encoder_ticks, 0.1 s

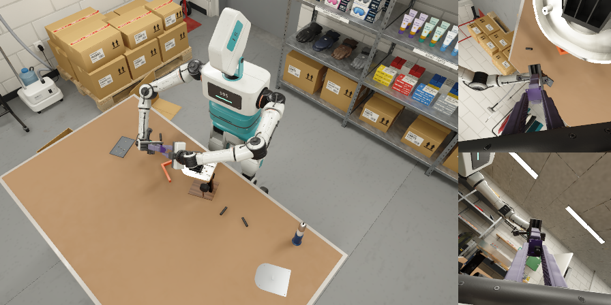R joints 59 47 -109 67 42 92 0, 475 -173 245, 17 82 55, 76 -46 45, 28. L joints 93 16 -104 74 -25 47 -19, 481 -141 265, -20 -84 -51, 61 30 -73, 28. Torso joints 381. Base. Camera 1198 712 1615, -52 -33 -79, -54 84 0
2714,2586,811,2811,2527,3096,2053,28,3103,2232,866,2885,1769,2586,1832,28,381,0,0,2048

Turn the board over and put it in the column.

2714,2586,811,2811,2527,3096,2053,18,3100,2225,866,2882,1767,2581,1834,28,381,0,0,2048
